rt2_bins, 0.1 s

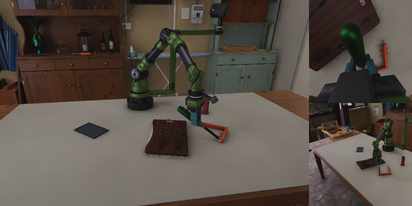R 416 228 77, -8 10 -99, -75 64 13, 32. Camera 1257 -93 507, -92 14 -36, 15 99 0

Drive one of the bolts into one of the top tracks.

0 123 127 128 128 128 128 194
